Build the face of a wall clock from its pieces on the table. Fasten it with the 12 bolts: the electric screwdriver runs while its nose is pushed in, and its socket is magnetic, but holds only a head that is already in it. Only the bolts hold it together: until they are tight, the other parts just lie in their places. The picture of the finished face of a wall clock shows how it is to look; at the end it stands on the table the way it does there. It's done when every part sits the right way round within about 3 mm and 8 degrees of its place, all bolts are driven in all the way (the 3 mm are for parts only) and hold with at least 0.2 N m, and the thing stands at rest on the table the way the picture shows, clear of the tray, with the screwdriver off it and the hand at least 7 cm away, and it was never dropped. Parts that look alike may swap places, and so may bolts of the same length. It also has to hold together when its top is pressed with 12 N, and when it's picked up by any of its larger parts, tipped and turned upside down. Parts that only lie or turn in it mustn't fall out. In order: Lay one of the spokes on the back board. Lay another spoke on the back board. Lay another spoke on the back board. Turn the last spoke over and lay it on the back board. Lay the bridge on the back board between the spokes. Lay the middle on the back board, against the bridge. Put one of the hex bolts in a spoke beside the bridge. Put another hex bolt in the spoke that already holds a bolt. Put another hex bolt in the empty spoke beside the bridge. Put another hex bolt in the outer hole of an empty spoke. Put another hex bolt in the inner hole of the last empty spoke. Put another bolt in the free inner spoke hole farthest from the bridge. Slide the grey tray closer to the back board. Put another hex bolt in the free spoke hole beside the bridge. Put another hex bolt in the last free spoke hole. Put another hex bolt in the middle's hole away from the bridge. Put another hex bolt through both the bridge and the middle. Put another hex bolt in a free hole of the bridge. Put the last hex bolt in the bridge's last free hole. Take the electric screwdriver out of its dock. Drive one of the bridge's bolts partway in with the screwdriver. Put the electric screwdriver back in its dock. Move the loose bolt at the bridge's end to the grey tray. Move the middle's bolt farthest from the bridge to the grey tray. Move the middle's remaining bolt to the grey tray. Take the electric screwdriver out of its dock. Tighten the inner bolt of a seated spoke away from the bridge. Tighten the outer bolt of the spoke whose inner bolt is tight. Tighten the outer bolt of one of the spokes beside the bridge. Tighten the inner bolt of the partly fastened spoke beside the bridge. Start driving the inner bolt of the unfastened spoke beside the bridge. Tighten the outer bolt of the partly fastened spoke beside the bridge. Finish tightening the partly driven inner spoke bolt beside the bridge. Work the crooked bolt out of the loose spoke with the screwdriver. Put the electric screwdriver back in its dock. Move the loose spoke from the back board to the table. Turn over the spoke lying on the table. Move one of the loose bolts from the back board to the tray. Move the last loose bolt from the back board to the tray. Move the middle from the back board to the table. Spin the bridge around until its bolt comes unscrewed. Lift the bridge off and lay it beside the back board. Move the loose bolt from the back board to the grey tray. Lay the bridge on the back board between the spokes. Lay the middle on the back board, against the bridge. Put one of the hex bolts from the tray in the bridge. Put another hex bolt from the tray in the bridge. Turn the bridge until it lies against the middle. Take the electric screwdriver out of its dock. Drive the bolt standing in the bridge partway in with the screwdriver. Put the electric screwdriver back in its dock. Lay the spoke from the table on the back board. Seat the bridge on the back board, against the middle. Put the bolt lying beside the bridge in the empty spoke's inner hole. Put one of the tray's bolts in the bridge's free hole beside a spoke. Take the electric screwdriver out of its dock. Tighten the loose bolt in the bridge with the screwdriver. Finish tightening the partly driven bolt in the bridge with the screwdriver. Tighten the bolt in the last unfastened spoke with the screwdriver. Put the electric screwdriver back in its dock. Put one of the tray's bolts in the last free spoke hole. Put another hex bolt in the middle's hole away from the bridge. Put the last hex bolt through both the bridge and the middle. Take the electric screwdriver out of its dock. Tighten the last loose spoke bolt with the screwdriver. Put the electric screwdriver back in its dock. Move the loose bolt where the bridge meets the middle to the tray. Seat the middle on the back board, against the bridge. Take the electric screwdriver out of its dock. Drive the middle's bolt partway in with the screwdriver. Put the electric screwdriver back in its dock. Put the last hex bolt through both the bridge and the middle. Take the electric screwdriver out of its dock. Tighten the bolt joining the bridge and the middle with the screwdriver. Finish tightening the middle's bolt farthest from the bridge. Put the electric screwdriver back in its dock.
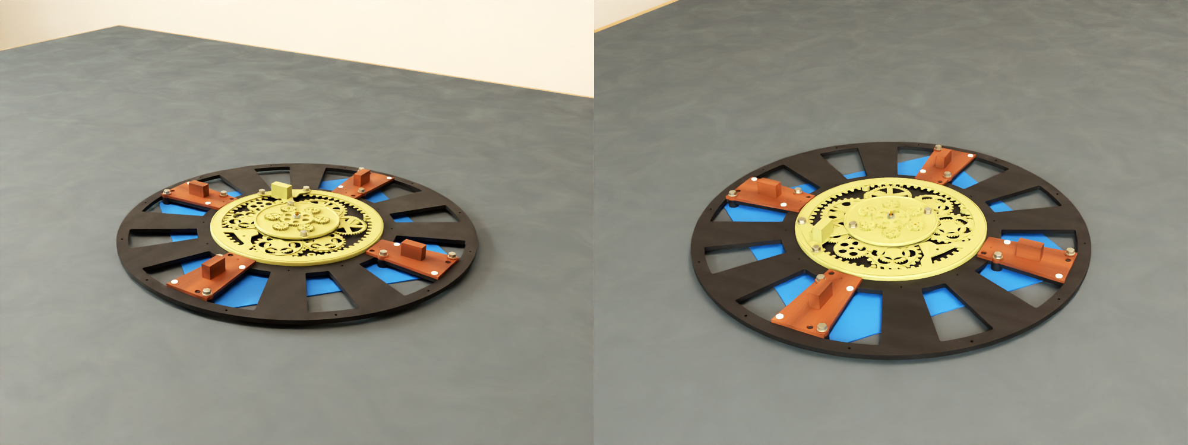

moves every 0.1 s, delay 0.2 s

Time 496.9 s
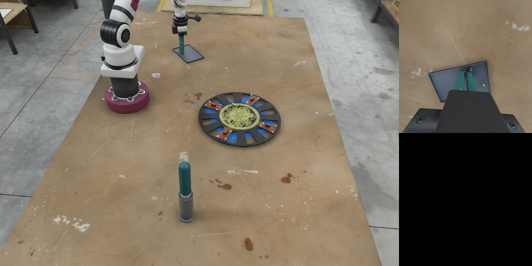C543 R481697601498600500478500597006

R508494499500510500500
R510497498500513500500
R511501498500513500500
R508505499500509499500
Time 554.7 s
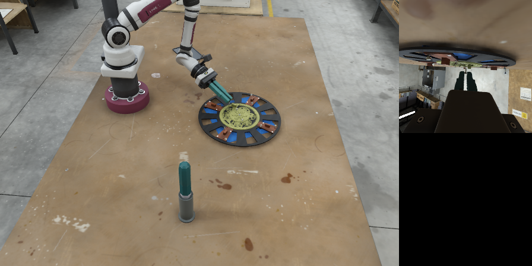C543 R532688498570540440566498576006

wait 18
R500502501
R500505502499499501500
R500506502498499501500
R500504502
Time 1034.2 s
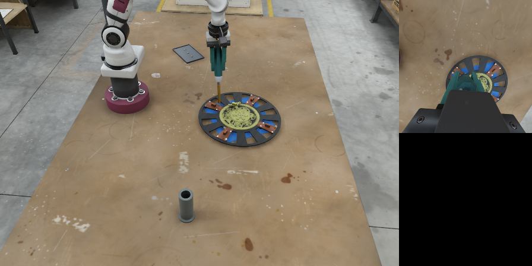C543 R521662511505600506600495506028

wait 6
R500499500500500499500
R500499500501500499500
R500499500501500499500
hold
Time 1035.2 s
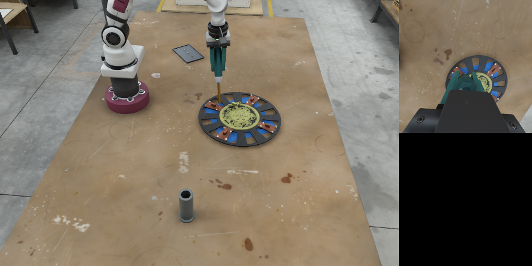C543 R521663511506600506600494506028

hold
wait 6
R500499500500501500500
R500499500500502500500
hold
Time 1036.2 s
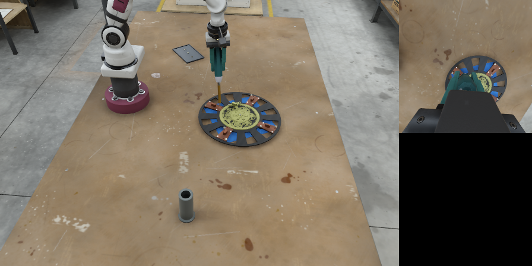C543 R521662511506600507600494506028

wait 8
R500500500
R500502499
R500503499
R500502499
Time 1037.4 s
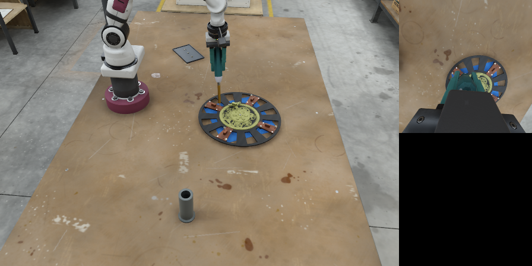C543 R521663511506600507600494504028

R500502499
R500502499
R500503499
R500503499
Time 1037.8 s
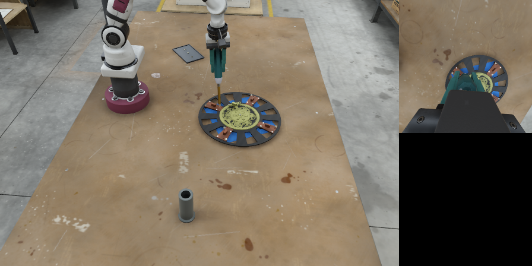C543 R521664511506600506600493504028

R500499500500500500500
hold
hold
hold
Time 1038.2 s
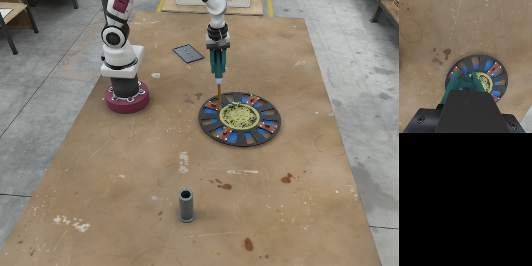C543 R521664510506600506600493504028

hold
hold
hold
hold
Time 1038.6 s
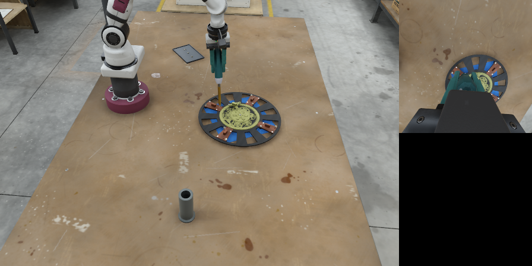C543 R521664510507600506600493504028

hold
hold
hold
R500500500500499501500
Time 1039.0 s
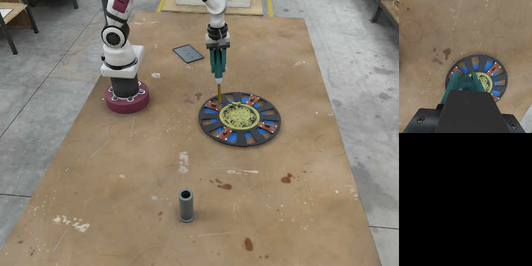C543 R521664510507600506600493504028

R501500500501499502500
R501499497503499502500
R501498493507499502500
R501498491508500502500
